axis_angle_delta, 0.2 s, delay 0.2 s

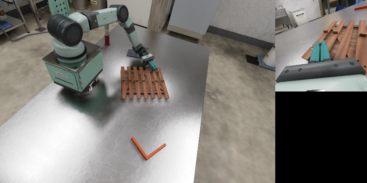R 408 336 43, 84 -50 -20, -51 -86 0, 6. Camera 527 -560 773, -16 64 -75, 92 37 12

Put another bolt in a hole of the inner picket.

position: 0.0 -0.1 -0.4; gripper: 0.0
